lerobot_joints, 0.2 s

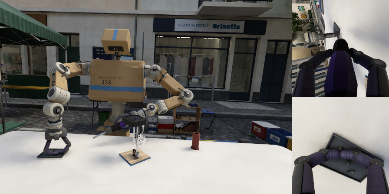R joints 89 2 -138 52 -46 27 -151, 486 -187 -1, -2 4 -100, 54 -84 -5, 0, tips 0 -8 128, 0 7 128. L joints 28 55 -74 124 -3 -11 41, 322 70 105, 41 -83 -37, -16 34 -93, 27, tips 0 23 145, 0 -20 145. Torso joints 486. Base. Camera 1155 258 409, -99 -3 -14, -4 100 4
{"right_j1.pos": 89.3, "right_j2.pos": 2.3, "right_j3.pos": -137.8, "right_j4.pos": 52.1, "right_j5.pos": -45.9, "right_j6.pos": 27.4, "right_j7.pos": -151.2, "right_grip.pos": 0, "right_thumb_x.pos": 0.0, "right_thumb_y.pos": -8.1, "right_thumb_z.pos": 128.0, "right_index_x.pos": 0.0, "right_index_y.pos": 6.8, "right_index_z.pos": 127.9, "left_j1.pos": 27.7, "left_j2.pos": 54.6, "left_j3.pos": -74.4, "left_j4.pos": 123.6, "left_j5.pos": -3.1, "left_j6.pos": -11.1, "left_j7.pos": 41.1, "left_grip.pos": 21, "left_thumb_x.pos": 0.0, "left_thumb_y.pos": 23.1, "left_thumb_z.pos": 145.5, "left_index_x.pos": 0.0, "left_index_y.pos": -20.4, "left_index_z.pos": 145.5, "t1.pos": 486.2, "forward.pos": 0.0, "left.pos": 0.0, "turn_left.pos": 0.0}

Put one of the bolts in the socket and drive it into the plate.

{"right_j1.pos": 89.1, "right_j2.pos": 2.2, "right_j3.pos": -137.9, "right_j4.pos": 51.9, "right_j5.pos": -45.8, "right_j6.pos": 27.3, "right_j7.pos": -151.2, "right_grip.pos": 0, "right_thumb_x.pos": 0.0, "right_thumb_y.pos": -6.4, "right_thumb_z.pos": 128.0, "right_index_x.pos": 0.0, "right_index_y.pos": 3.9, "right_index_z.pos": 128.1, "left_j1.pos": 27.8, "left_j2.pos": 54.7, "left_j3.pos": -74.3, "left_j4.pos": 123.7, "left_j5.pos": -3.2, "left_j6.pos": -11.1, "left_j7.pos": 41.2, "left_grip.pos": 10, "left_thumb_x.pos": 0.0, "left_thumb_y.pos": -2.9, "left_thumb_z.pos": 134.5, "left_index_x.pos": 0.0, "left_index_y.pos": 16.0, "left_index_z.pos": 126.6, "t1.pos": 486.2, "forward.pos": 0.0, "left.pos": -0.1, "turn_left.pos": 0.0}
